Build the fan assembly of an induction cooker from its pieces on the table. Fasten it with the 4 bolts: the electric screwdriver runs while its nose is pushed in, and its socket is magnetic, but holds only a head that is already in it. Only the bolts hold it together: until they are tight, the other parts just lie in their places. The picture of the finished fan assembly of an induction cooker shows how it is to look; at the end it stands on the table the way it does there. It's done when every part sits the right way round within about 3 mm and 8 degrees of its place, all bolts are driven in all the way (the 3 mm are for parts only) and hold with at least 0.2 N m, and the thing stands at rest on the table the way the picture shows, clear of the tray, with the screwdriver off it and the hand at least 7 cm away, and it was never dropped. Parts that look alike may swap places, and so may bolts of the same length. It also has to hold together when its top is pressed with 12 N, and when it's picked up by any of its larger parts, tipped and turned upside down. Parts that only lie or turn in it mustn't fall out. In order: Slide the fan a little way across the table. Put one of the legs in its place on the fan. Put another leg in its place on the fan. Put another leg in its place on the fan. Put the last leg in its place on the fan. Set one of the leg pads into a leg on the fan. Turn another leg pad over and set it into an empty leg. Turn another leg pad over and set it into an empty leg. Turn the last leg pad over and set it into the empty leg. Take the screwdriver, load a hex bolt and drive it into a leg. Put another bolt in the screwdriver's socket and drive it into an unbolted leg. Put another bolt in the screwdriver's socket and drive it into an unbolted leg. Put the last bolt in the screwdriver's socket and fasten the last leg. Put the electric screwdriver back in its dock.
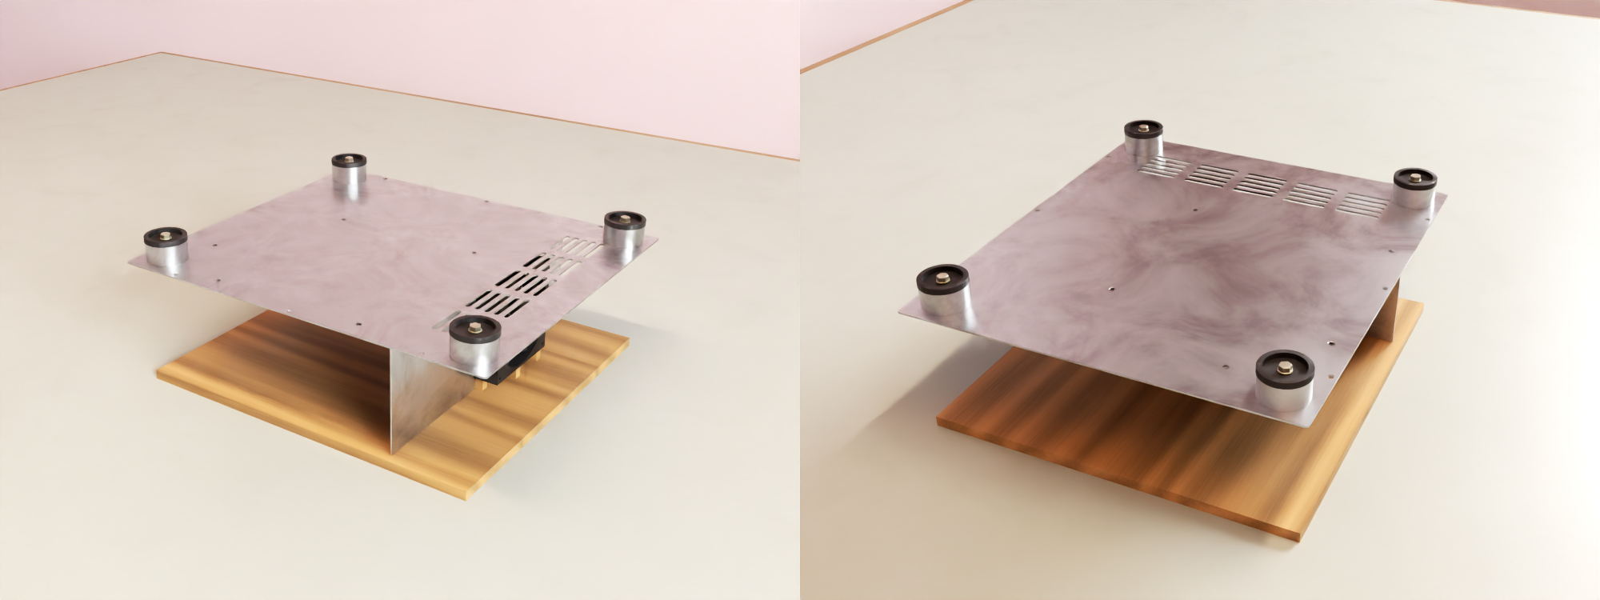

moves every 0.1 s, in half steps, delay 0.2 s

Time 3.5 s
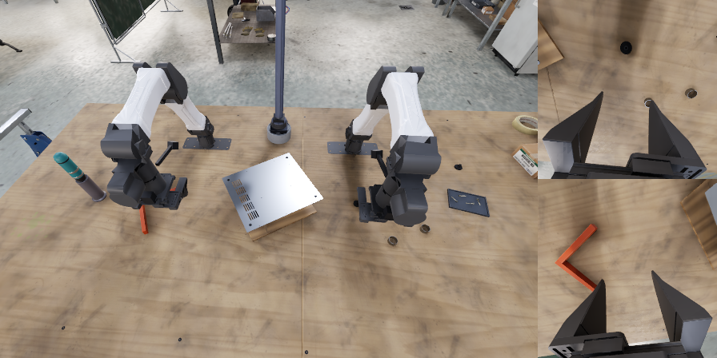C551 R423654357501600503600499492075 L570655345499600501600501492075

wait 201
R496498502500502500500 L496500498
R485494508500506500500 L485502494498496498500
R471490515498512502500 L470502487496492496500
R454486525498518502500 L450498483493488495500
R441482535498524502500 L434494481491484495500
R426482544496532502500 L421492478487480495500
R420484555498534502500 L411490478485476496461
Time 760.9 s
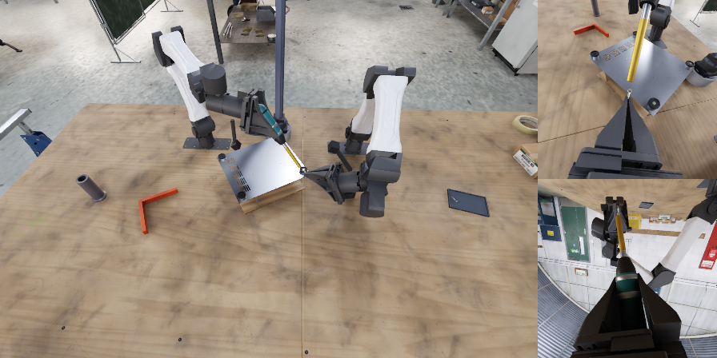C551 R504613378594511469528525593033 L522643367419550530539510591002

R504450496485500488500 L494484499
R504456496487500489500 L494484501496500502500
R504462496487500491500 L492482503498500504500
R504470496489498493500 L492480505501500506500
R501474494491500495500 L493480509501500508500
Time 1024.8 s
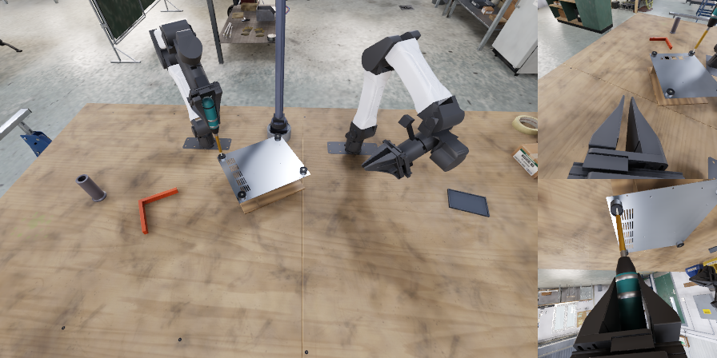C551 R454622397534572440587500549033 L560627358417543465468515594011

R506482481489502493500
R508482481
R510482483
R512482485489498493500
R512486485
R514490484
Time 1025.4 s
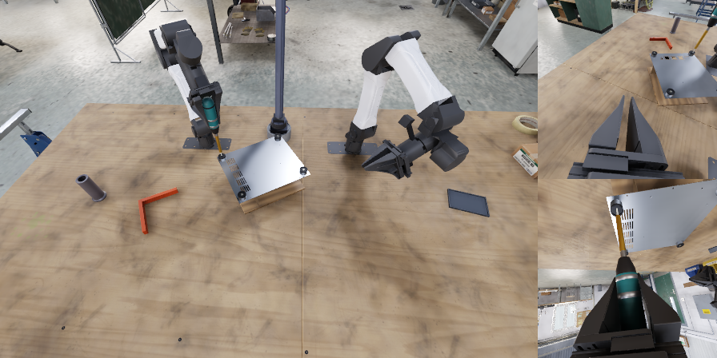C551 R454622397534572440587500549033 L560627358417543465468515594011

R512492485491500495500
hold
hold
hold
hold
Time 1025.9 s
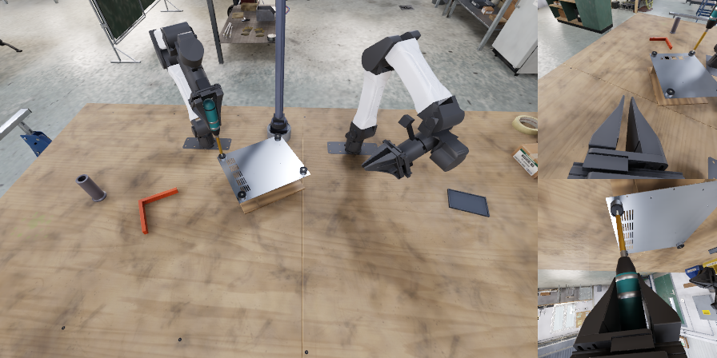C551 R455623396534573440587500549033 L560627358417543465468515594011

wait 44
R509482489489500493500
R509484491487500491500
R509486491
R509484487
R508484485
R507486487489500495500
R507486489491500495500
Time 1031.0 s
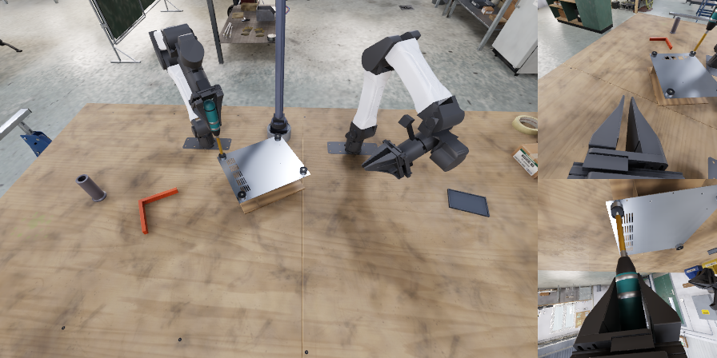C551 R454624397534572440587500549033 L560627358417543465468515594011

hold
R509482487
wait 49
R509480487
R508478485489500493500
R508474485
R508468483491502495500
R506466483
R506466483
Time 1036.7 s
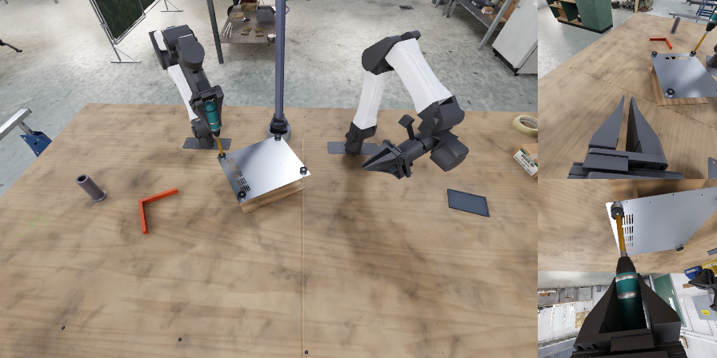C551 R454625397534573441587500549033 L561627358417543465468515594011

R506468483489502493500
hold
R508474483487502493500
R508478483485502492500
R508482483
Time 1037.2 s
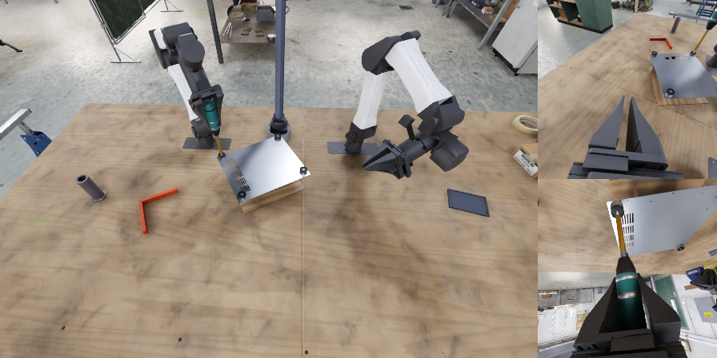C551 R454624397533574441588500548033 L560627358417543465468515594011

R510484483487500491500
R508486485489500493500
R509488487
R507486487491500495500
R507484487
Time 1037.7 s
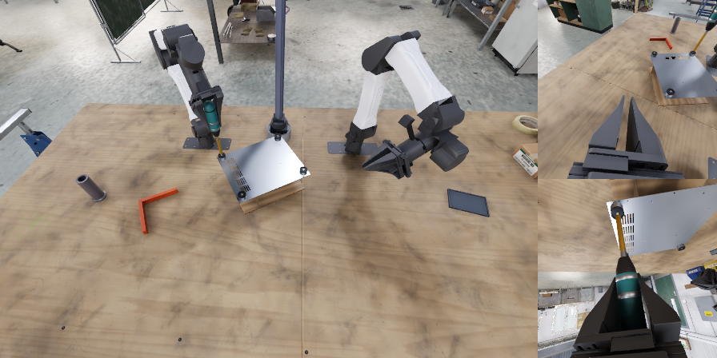C551 R454625397533573440588500548033 L560627358417543465468515594011

hold
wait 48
R511484489491498495500
hold
R507484487491500495500
R504486483491502495500
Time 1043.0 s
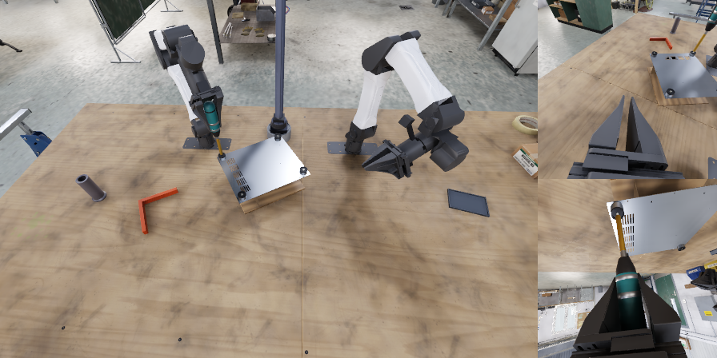C551 R454625397533573440588500548033 L561627358417543465468515594011

R504486483491502495500
hold
R509486487491500495500
R513486489491498495500
R513486489
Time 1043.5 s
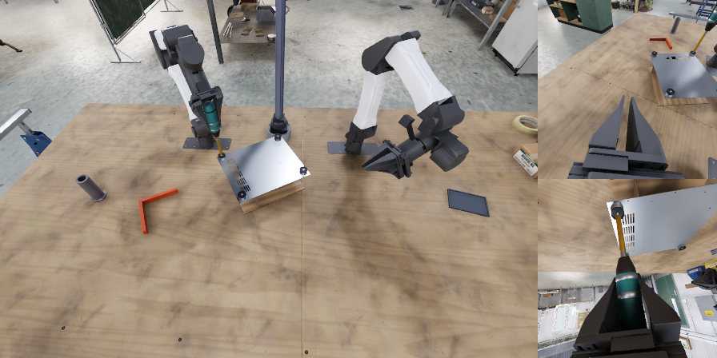C551 R454625397533573440588499547033 L560627358417543465468515594011

R513484487491498495500
R510484485491500495500
R506484485491502495500
R506484485
hold
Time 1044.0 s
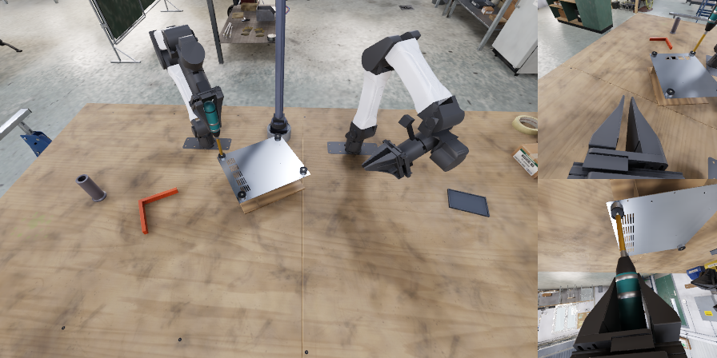C551 R454625397533573440588500548033 L560627358417543465468515594011

R509484487
R511486489491498495500
R511486489
hold
R509484487
R506484485491502493500
R504484483
hold
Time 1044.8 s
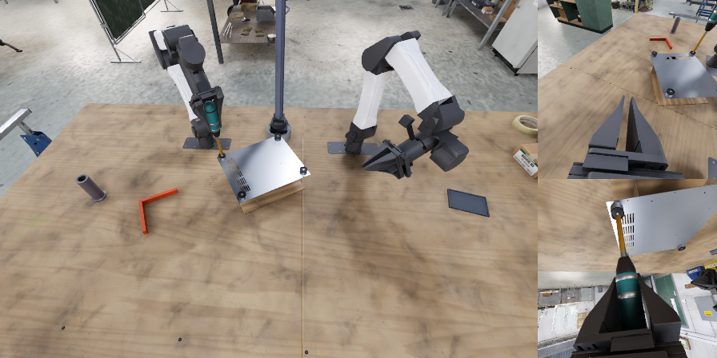C551 R454625397533573440588500548033 L561627358417543465468515594011

R509486487
R513486489489498495500
R513486489
R513486491491498495500
R509486487
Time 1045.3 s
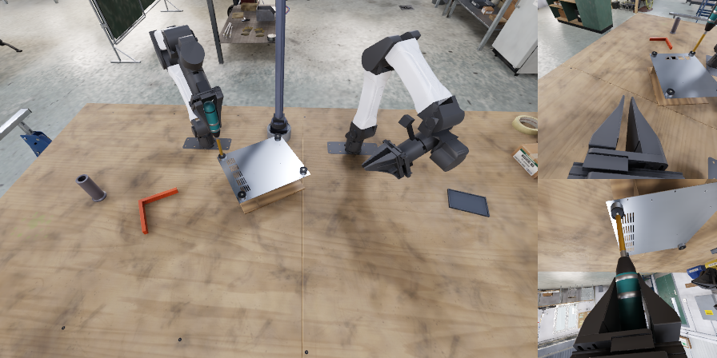C551 R455625397533573440588500548033 L561627358417543465468515594011

R506486485491502495500
R504486483
hold
R511486487
R513486489491498495500
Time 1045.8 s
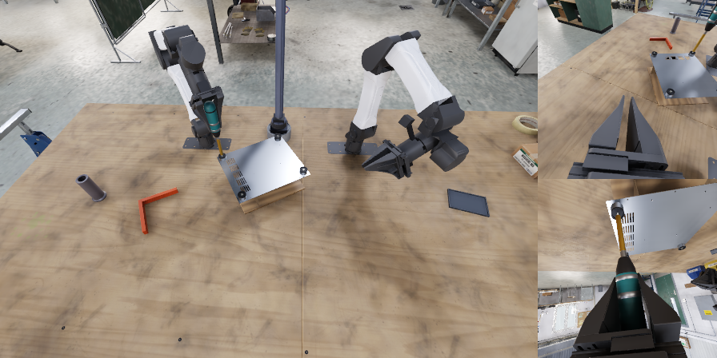C551 R454625396533573440588500548033 L561627358417543465468515594011

R513486489
hold
R508488485
R506488483491502493500
R504486483
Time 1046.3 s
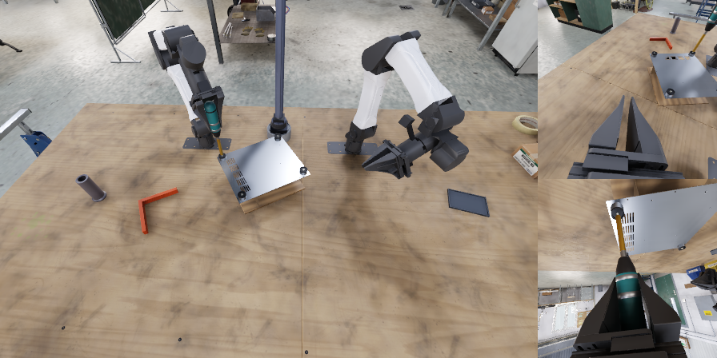C551 R455625397533573440588500548033 L561627358417543465468515594011

hold
R507484487
R511484489491498495500
R513484489
R513484489491498495500
hold
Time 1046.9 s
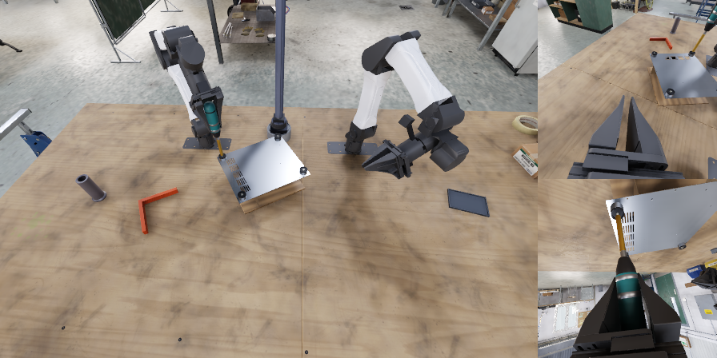C551 R455625396533572440588499548033 L561627358417543465468515594011

hold
R513484487
hold
hold
hold
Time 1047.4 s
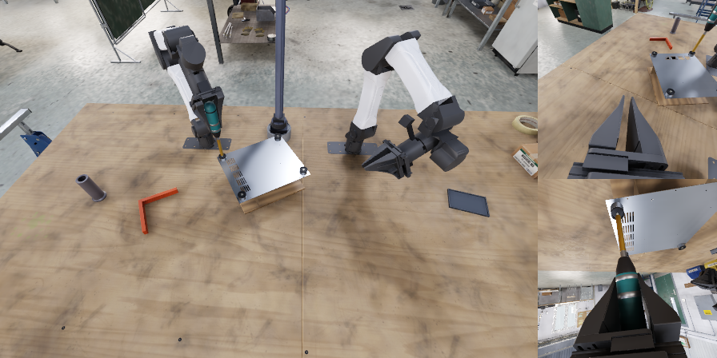C551 R455625396533572440588500548033 L561627358417543465468515594011

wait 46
R511484489
R504494496498500498500
R495506507504500502500
R488520519511500505500
R483536530519500510500
R478552539526500515500
R471564551532500519500
